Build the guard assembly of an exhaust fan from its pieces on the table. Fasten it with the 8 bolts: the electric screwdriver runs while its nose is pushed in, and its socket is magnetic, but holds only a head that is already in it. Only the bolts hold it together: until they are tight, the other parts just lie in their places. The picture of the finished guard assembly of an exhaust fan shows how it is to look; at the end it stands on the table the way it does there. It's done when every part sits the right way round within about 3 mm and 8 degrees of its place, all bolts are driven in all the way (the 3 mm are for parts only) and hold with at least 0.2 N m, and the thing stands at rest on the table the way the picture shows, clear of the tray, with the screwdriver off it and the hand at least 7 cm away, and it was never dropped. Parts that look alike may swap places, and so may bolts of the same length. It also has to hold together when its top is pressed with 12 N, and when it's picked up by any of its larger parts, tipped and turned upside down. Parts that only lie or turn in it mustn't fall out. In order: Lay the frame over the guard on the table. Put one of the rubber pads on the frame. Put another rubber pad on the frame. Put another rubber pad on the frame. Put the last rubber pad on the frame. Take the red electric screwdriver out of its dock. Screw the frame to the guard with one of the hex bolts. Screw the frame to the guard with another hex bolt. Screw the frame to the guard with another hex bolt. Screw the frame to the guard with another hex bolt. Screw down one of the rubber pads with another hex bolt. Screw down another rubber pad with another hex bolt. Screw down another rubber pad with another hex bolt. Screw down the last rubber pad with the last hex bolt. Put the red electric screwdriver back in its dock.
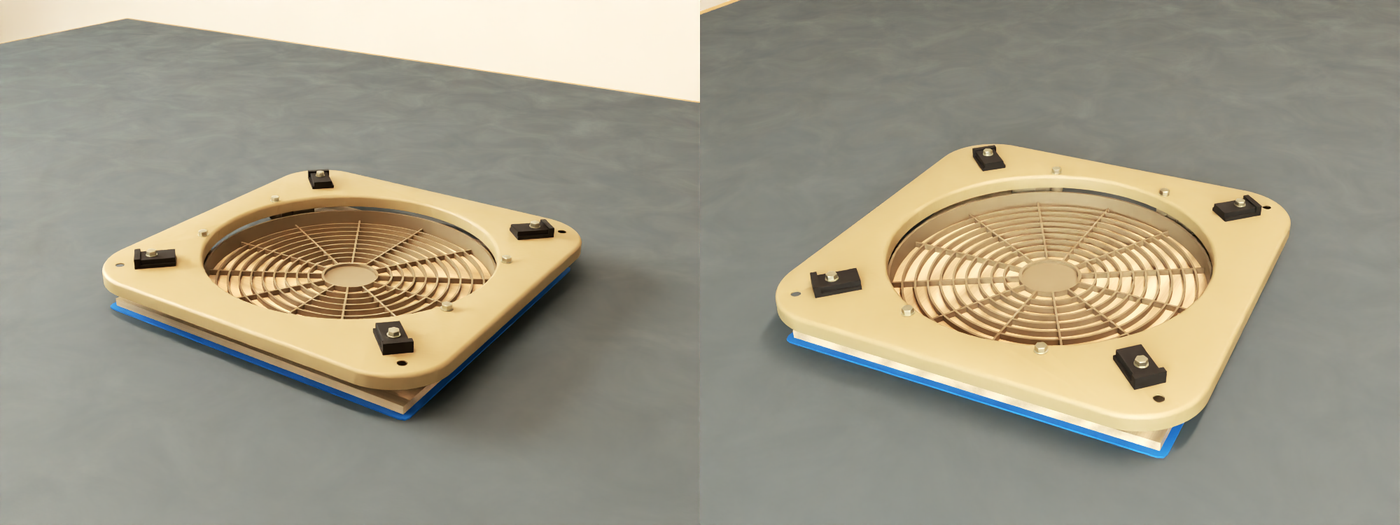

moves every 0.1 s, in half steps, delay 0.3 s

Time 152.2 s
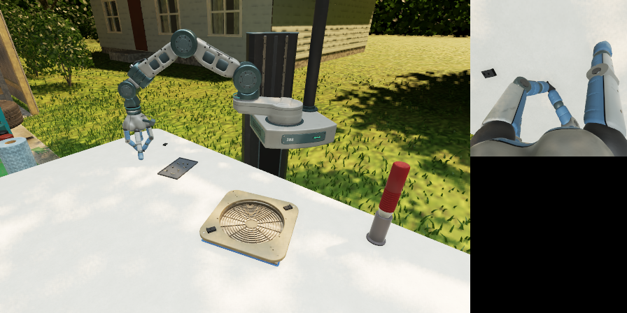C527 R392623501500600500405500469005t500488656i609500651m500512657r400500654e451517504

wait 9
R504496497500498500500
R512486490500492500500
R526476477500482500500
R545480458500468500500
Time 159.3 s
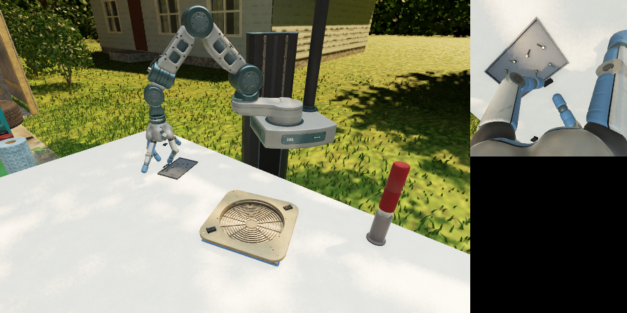C527 R424624473500600500408500540030t500476657i624500638m500524658r376500638e465500487

hold
R500500500
hold
hold
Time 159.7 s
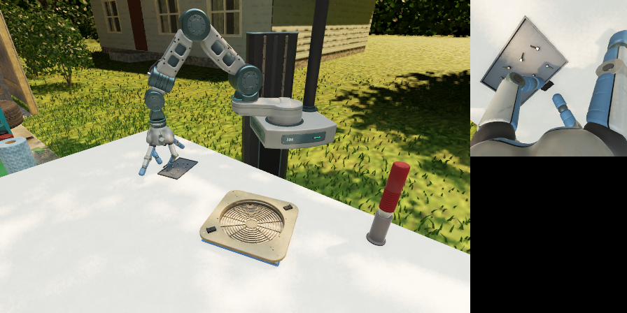C527 R425627473500600500410500543030t500476657i624500638m500524658r376500638e463502487

hold
R497498501
R495500502
R492500502
R492498502
R494496503
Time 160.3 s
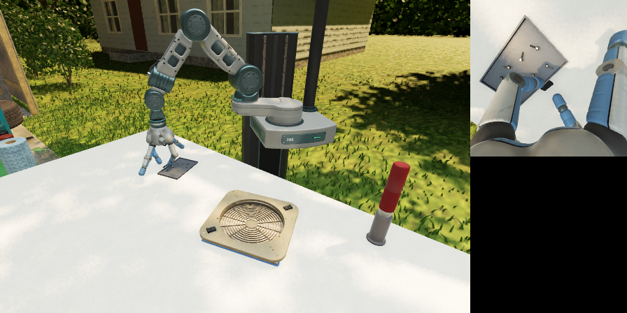C527 R424627474500600500410500543030t500476657i624500638m500524658r376500638e463502487

R496494503
R495494502
R495496502
R494498503
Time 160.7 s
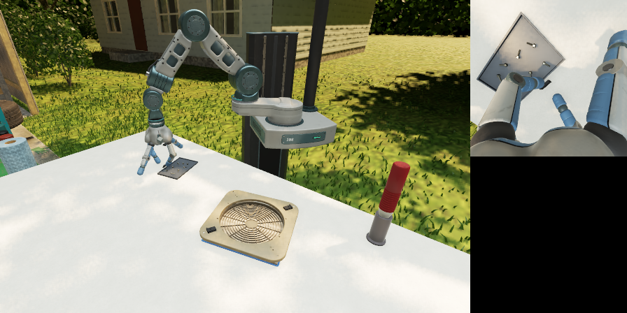C527 R423626474500600500410500543030t500476657i624500638m500524658r376500638e463502487

R491498504
R488498505
R488500505
R491500504
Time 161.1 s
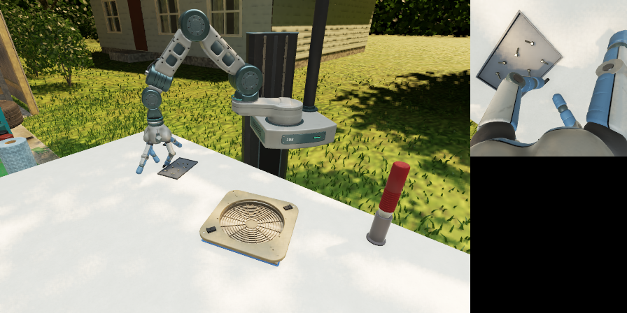C527 R421625475500600500410500543030t500476657i624500638m500524658r376500638e462502488

R491502504
R491502504
R494502503
hold
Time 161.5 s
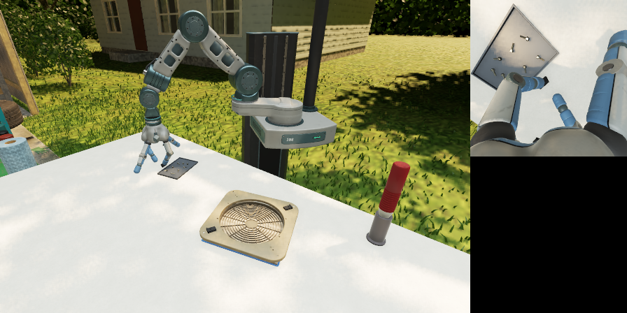C527 R419625476500600500410500543030t500476657i624500638m500524658r376500638e462503488

hold
R500500500
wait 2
R500496500500498500500
R500482500500492500500
R502472501500480500500
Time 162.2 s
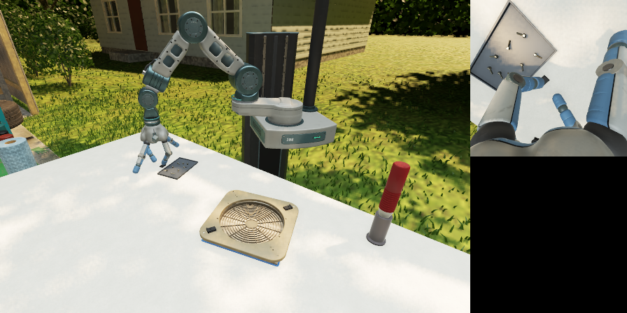C527 R418626476500600500410500543030t500476657i624500638m500524658r376500638e461504488

R504476502500460500500
R503484499500444500500
R501490498500436500500
R503492499500432500500e507500513
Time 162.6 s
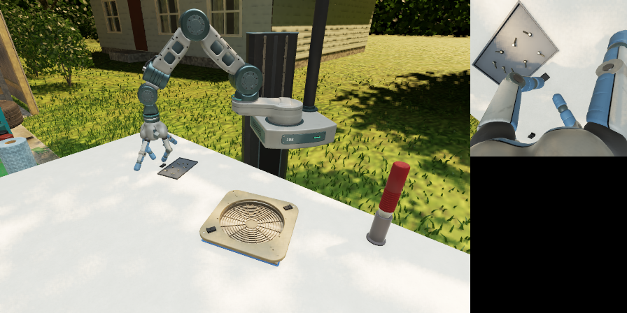C527 R418621476500600500404500529030t500476657i624500638m500524658r376500638e463501489

R504494500500432500500
R506494501500432500500
R505494498500432500500
R503496499500434500500
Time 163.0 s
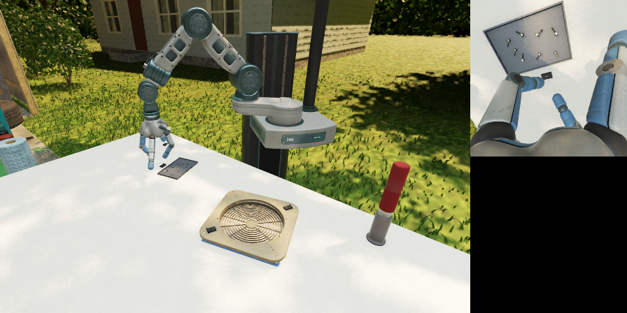C527 R419620476500600500401500487030t500476657i624500638m500524658r376500638e464501491

R504496502500434500500
R504494502500436500500
R503494499500440500500
R503496499500448500500
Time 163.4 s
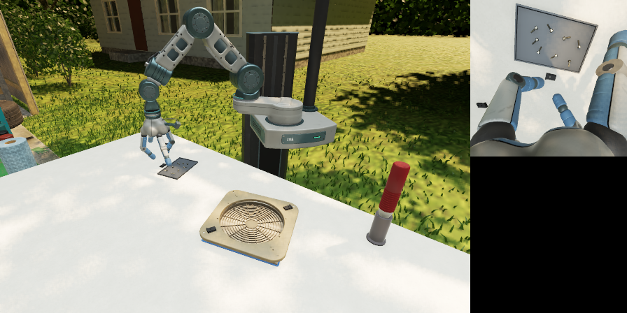C527 R420619476500600500422500437030t500476657i624500638m500524658r376500638e466501493

R502500501501460498500
R503500499503472499500
R503500499502486501500
hold
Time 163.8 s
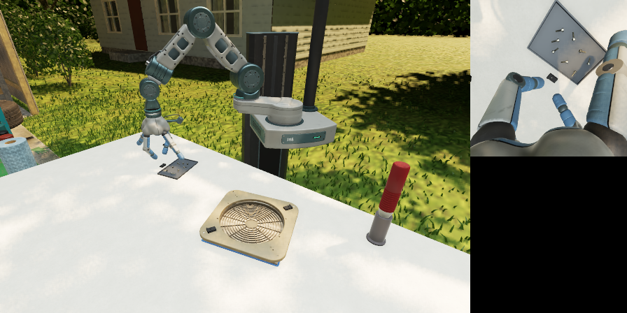C527 R420618476500600500451500413030t500476657i624500638m500524658r376500638e467500493

hold
hold
hold
hold
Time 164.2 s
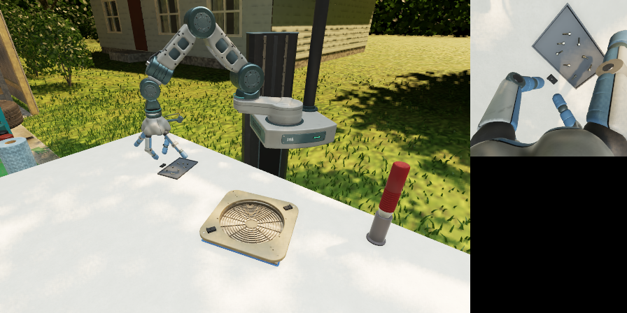C527 R421618476500600501457500410030t500476657i624500638m500524658r376500638e467500493

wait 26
R500502500
R503518495
R506534492498502499500e488520496
R505538491
R502530496
R501518498
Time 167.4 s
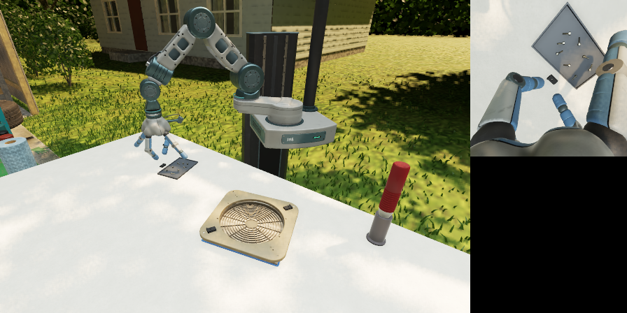C527 R421620476500600500456500410030t500476657i624500638m500524658r376500638e465502492

hold
hold
hold
hold
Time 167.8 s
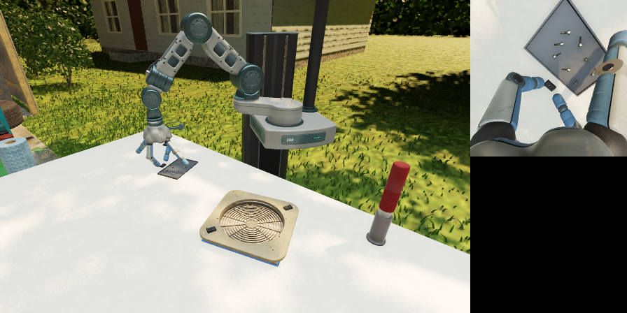C527 R421626475500600500456500410030t500476657i624500638m500524658r376500638e464505491

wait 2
R500504500
R500506500
R500508500
R500506500
R500506500
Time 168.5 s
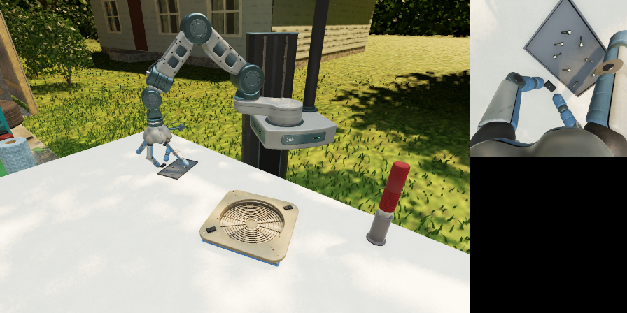C527 R421627475500600500456500410030t500476657i624500638m500524658r376500638e463505491

R498506499
R499508497
R500500500
hold
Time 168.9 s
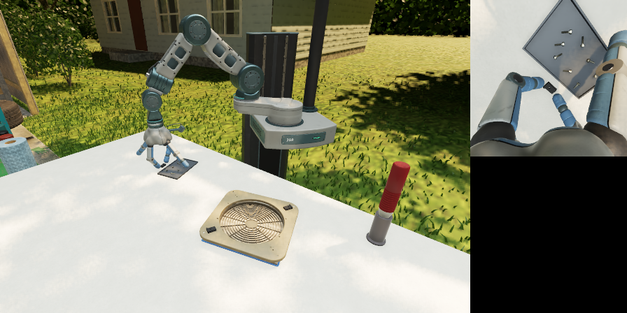C527 R421628475500600500456500410030t500476657i624500638m500524657r376500638e463506491

hold
hold
hold
hold
hold
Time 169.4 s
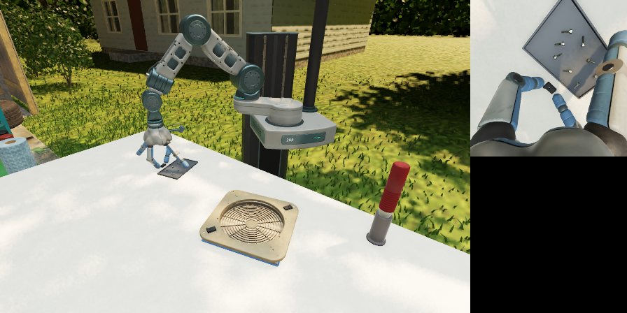C527 R421628475500600500456500410030t500476657i624500638m500524657r376500638e463506491

hold
R500498500
R500496500t500502500m500498500
R500496500t500505500m500495500
hold
Rt500505500m500495500
Rt500505500m500495500
Rt500505500m500495500
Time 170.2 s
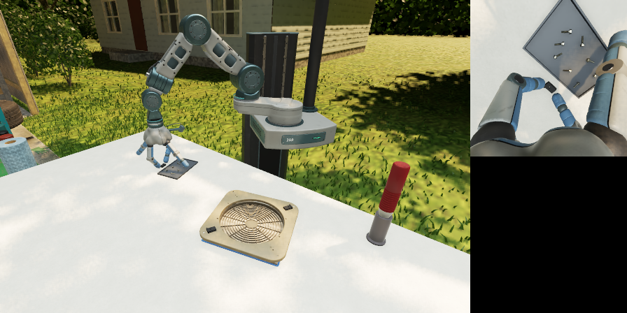C527 R421627475500600500456500410023t500479657i624500638m500521657r376500638e463506491

Rt500505500m500495500
Rt500505500m500495500
Rt500499500m500494500
Rm500494499
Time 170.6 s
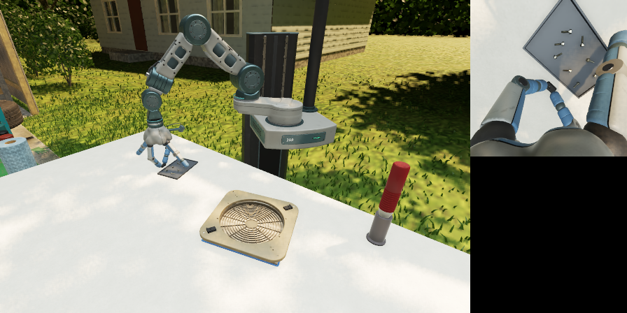C527 R421627475500600500456500410013t500484658i624500638m500516658r376500638e463505491

Rt500499499m500493499
Rm500493499
Rm500494500
Rt500504498m500494496r501500501
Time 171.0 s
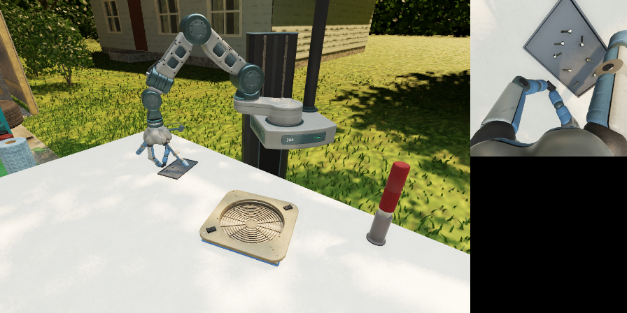C527 R421627475500600500456500410010t500483658i624500638m500513658r376500638e463505491

Rt500506498i497500503m500492495r503500503
Rt500507497i496500504m500491494r504500504
Rt500507498i494500505m500490495r505500505
Rt500507497i495500504m500488493r505500504
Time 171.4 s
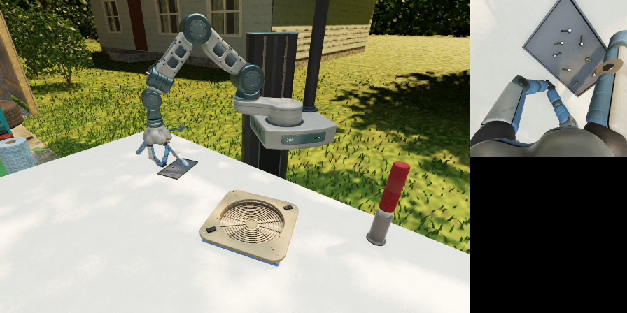C527 R421627475500600500456500410005t500485657i624500638m500509658r376500638e463505491

Ri495500504m500487493r505500504
R500500500t500508496i493500505m500485492r504500503
R503496499t500509496i493500505m500484491r507500505
R503492499t500510495i493500505m500483490r507500505
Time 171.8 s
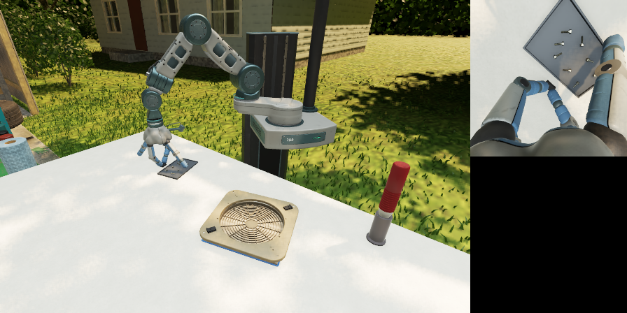C527 R421627475500600500456500410005t500487657i618500644m500510658r383500644e463505491

R501486498i493500505m500482489r507500505
R498486499t500511494i493500505m500480488r507500505
R500486500i493500504r506500504
R500490500i496500502
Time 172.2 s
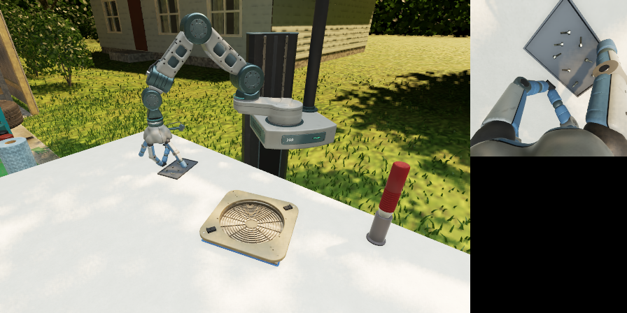C527 R421625475500600500456500410005t500487657i610500649m500510658r389500649e464504491

R500494500r501500501
Ri497500502r501500500
Ri496500502
Rr499500499
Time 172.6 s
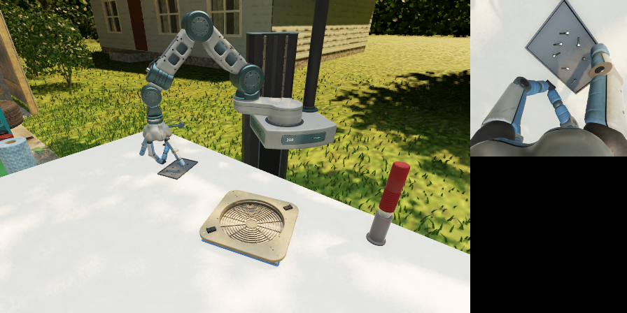C527 R421623475500600500456500410005t500486657i604500653m500510658r395500652e465503492

Ri499500500r503500501
Ri498500501r505500502
Ri497500501
Rr505500503
Rr504500502
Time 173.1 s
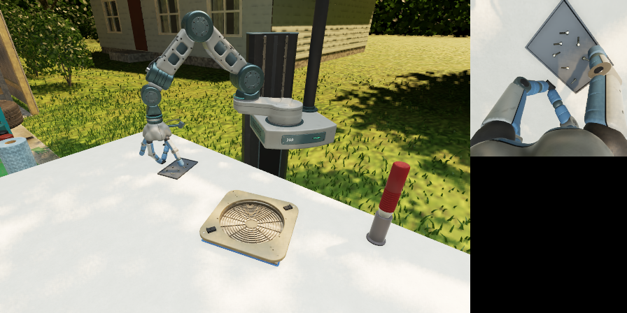C527 R421623475500600500456500410005t500486657i600500655m500510658r396500653e465503492

hold
hold
hold
hold
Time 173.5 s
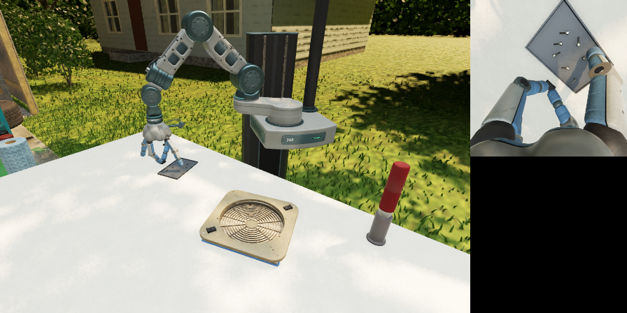C527 R421623475500600500456500410005t500486657i597500656m500510658r401500655e465503492

hold
R500496500
R500478500
R506460497500498500500
R527456478502492501500
R549466458502484501500
R567482443503478499500
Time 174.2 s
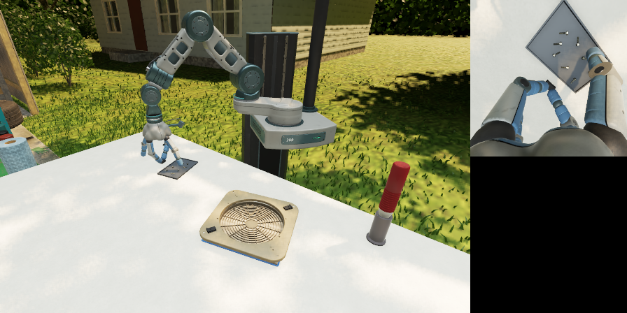C527 R421622475500600500456500410005t500486657i597500656m500510658r403500656e466502492

R574496437503476499500
R576502434503476499500
R577500432503476499500
R579496433500476500500
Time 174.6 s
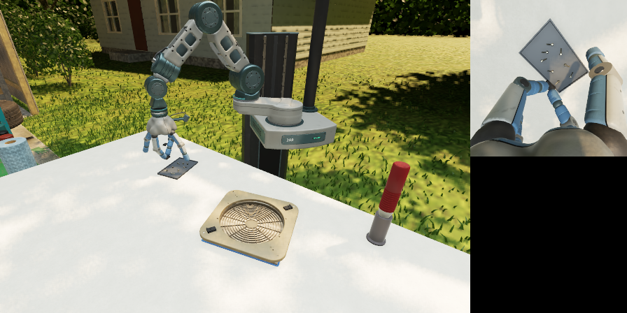C527 R432615466500600501467501406005t500486657i597500656m500510658r403500656e476495487

R580494434501476498500
R581496437503476499500e537492468
R579500436503474499500
R578502439503476499500
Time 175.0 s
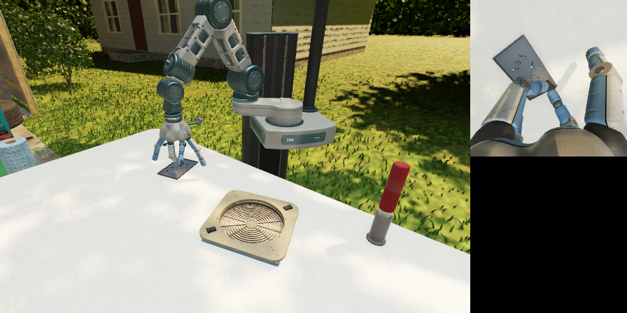C527 R448614452499600502484502401005t500486657i597500656m500510658r403500656e483492479

R577502437501476498500
R578502435501476498500
R578504438503476499500
R580504438503474499500
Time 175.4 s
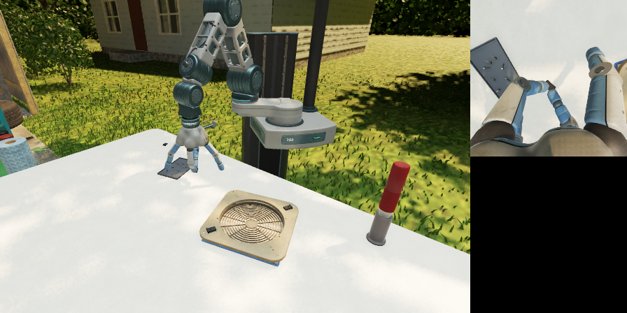C527 R465614439498600504501504400005t500486657i597500656m500510658r403500656e491491471

R578502439501474498500
R572500441501476498500
R564500443501478498500
R552502453503482499500
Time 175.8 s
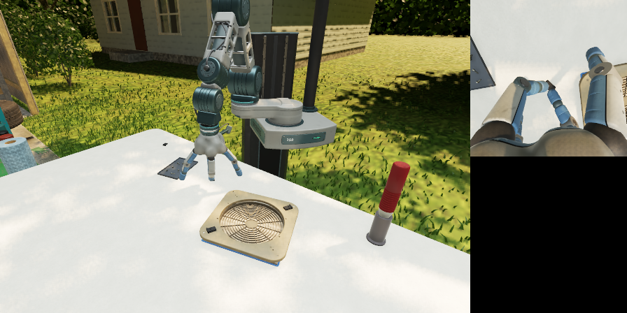C527 R481615426498600505519506402005t500486657i597500656m500510658r403500656e498491461

R540504467501488498500
R526508482501492498500
R512512490
R505512496
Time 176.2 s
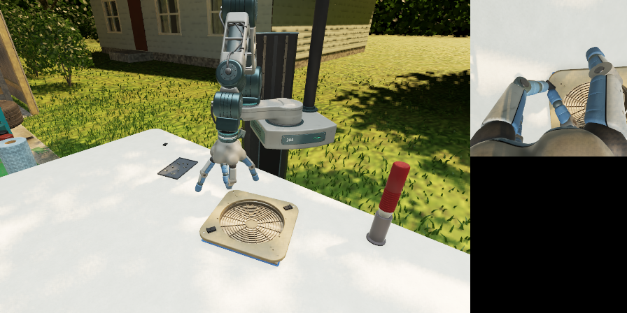C527 R494615416498600506533507406005t500486657i597500656m500510658r403500656e503492453

R503510499
R502506501
R500504500
R500502500
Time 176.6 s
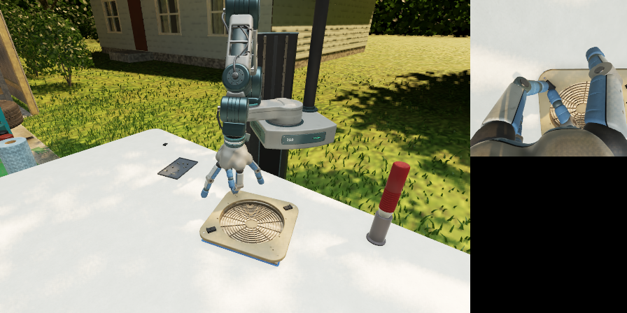C527 R496617414498600507536507407005t500486657i597500656m500510658r403500656e503493451

hold
hold
hold
hold
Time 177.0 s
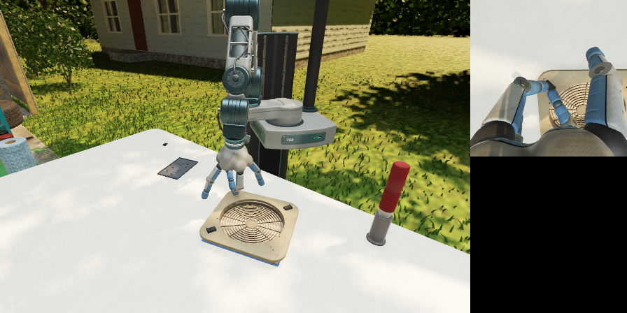C527 R496618414498600506536507407005t500486657i597500656m500510658r403500656e503494450

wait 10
R501500498
R503500495499498502500
R506502492499496502500e504506500
hold
R501500498500498500500
hold
R500500500
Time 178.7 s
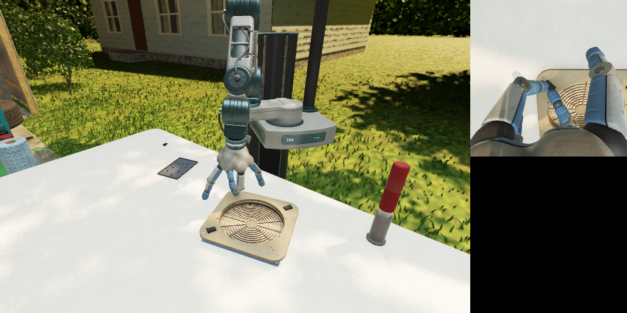C527 R497618413497600506537507407005t500486657i597500656m500510658r403500656e504494450

hold
hold
hold
hold
hold
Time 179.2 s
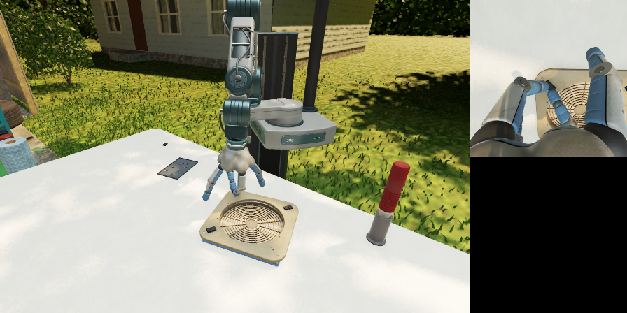C527 R497619413497600506538507408005t500486657i597500656m500510658r403500656e504494450

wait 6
R500502500
R502504501
R502504501
R502504501
R499504502
R499504502
hold
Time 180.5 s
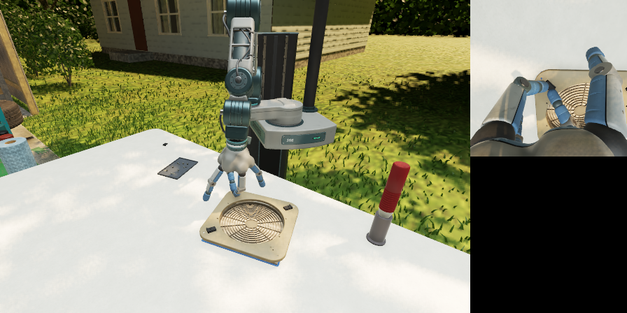C527 R497619413497600506538507408005t500486657i597500656m500510658r403500656e504495450

R501502498
R500502500
R497500501
R499500502
R502500501
hold
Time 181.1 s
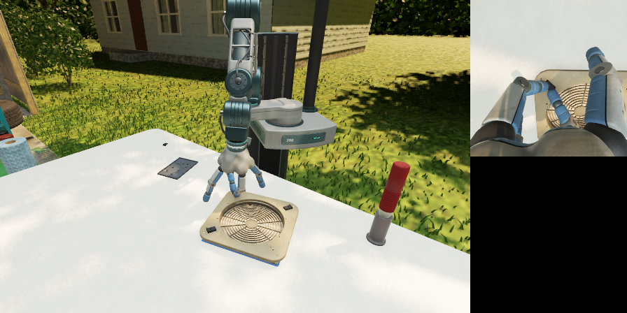C527 R497620413497600506538507408005t500486657i597500656m500510658r403500656e504495449

R498500499
R499500502
R501500503
R501502503498502499500
R498502504495502497500
hold
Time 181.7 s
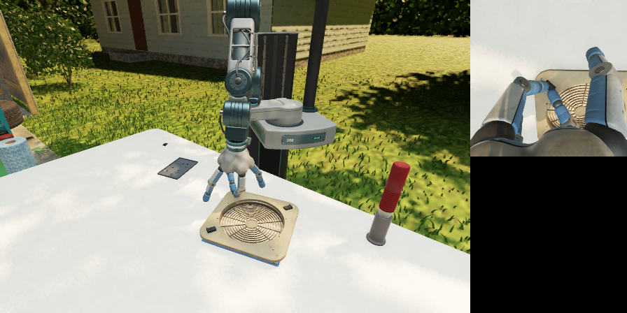C527 R497620413497600506538506408005t500486657i597500656m500510658r403500656e504495449

hold
Rt500511494
hold
hold
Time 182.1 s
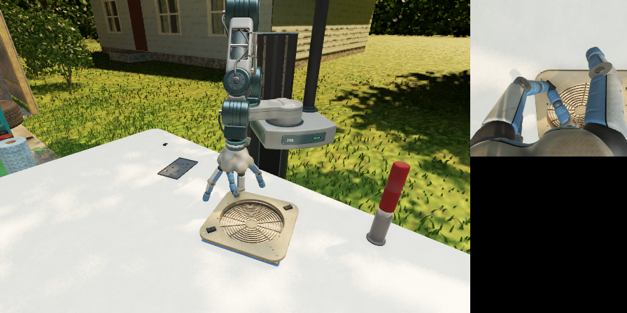C527 R497620413499600503537504407003t500487657i597500656m500509658r403500656e503495450

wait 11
Rt500509496i505500497m500485491r494500497
Rt500504498i515500492m500495496r483500491
Rt500500501i523500486m500503499r480500488
Rt500499501i517500489m500505500r478500484
Ri514500490m500505500
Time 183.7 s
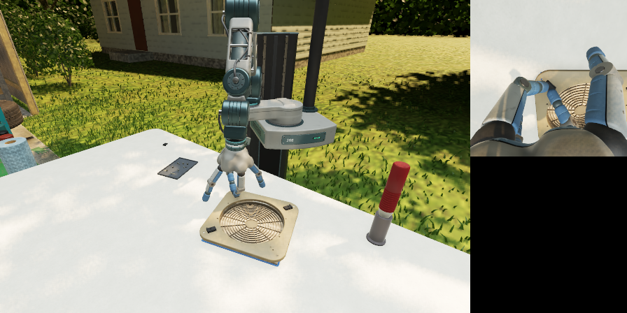C527 R497620413499600503537504407003t500487657i601500654m500509658r398500654e503495451

Rt500498501i508500493m500505501r493500494
R501500498t500498501r496500497
R501498498t500497500i503500497m500501500
R500494500t500498500m500499500
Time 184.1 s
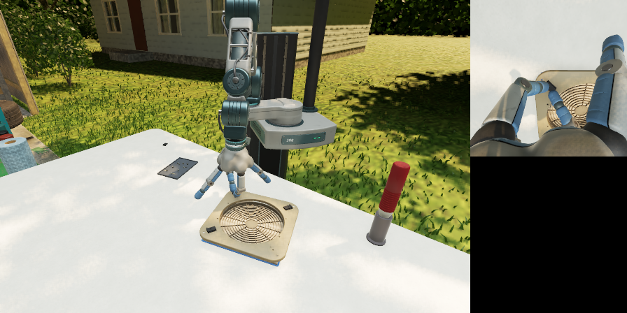C527 R497620413499600504537504407008t500487657i621500641m500514657r377500639e503495451

R500492500t500495500m500503500
R500492500t500490500m500510500
R500494500
R500494500m500507500
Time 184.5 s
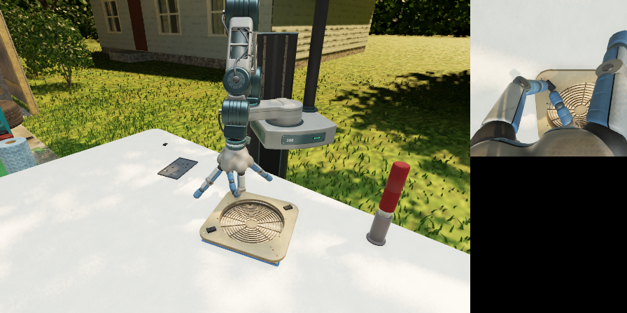C527 R497619413499600503537504407012t500484657i624500638m500515657r376500638e503494451

R500494500t500498500
R500496500
R500498500
hold
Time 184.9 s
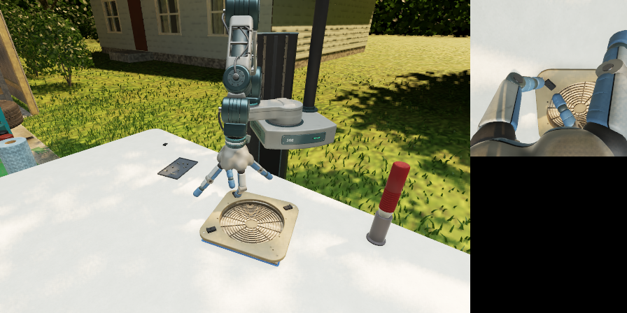C527 R497618413499600504537504407030t500475657i624500638m500524657r376500638e503493452

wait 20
R500498500
R500482500
R501468498
R501462498
R499468497
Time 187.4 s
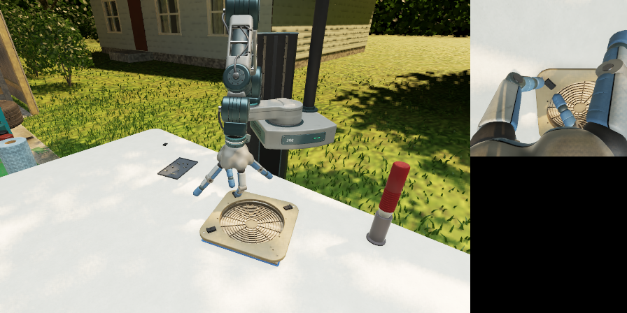C527 R497617413499600504537504407030t500475657i624500638m500524657r376500638e504493453

R498480499
hold
hold
hold
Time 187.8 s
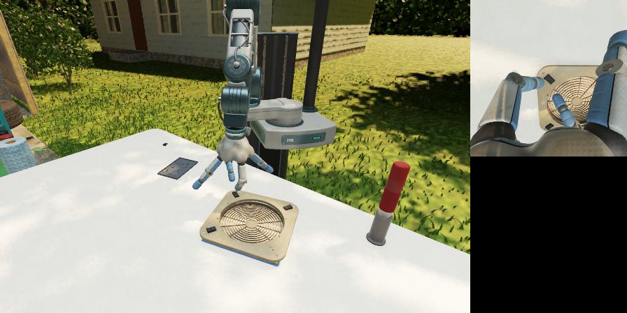C527 R497610413499600503537504407030t500475657i624500638m500524657r376500638e504490458

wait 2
B500500497
R494500503500502500500 B500500486
R478500511500506500500 B500500469
R462500521500510500500 B500500453
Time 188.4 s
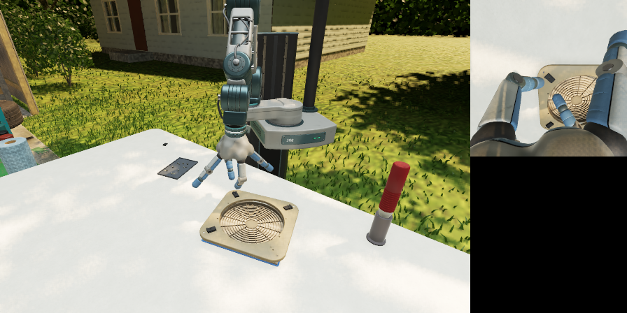C527 R497610413499600504537504407030t500475657i624500638m500524657r376500638e504490458

R456500527498512499500 B500500442
R463500528498512499500 B500500435
R473500524500510500500 B500500431
R484500517 B500500433
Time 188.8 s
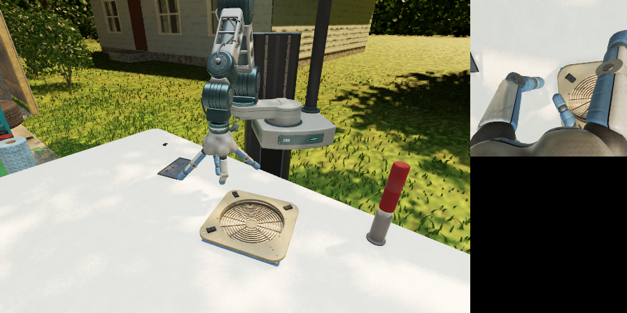C527 R482610422499600504522504403030t500475657i624500638m500524657r376500638e499490463

R495500504 B500500440
R506500492500498500500 B500500451
R516500479500494500500 B500500465
R526500468500490500500 B500500481
